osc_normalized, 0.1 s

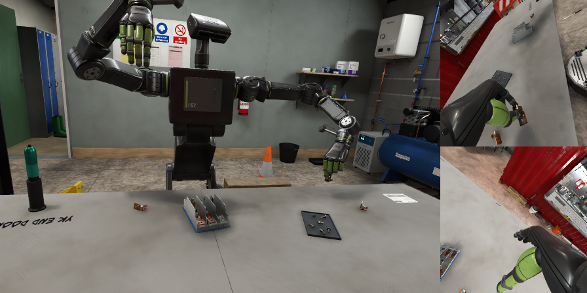R 515 -214 469, 0 0 -100, 100 0 0, 96, tips 15 -12 123, 21 106 124, 4 106 125, -13 107 122, -28 104 102. L 376 474 89, 0 1 -100, -56 83 1, 0, tips 15 -37 124, 16 -57 126, 7 -45 65, -10 -42 58, -21 -41 53. Base. Camera 1237 -176 441, -94 22 -25, 21 98 6

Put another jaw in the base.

[0.000, 0.000, 0.000, 0.000, 0.000, 0.000, -1.00, 0.000, 0.000, 0.000, 0.000, 0.000, 0.000, 0.000, 0.000, 0.000, 0.000, 0.000, 0.000, 0.000, 0.000, 0.000, 0.020, -0.129, 0.001, -0.005, -0.003, 0.080, 0.99, 0.000, 0.000, 0.000, 0.000, 0.000, 0.000, 0.000, 0.000, 0.000, 0.000, 0.000, 0.000, 0.000, 0.000, 0.000, 0.000, 0.000, 0.000]
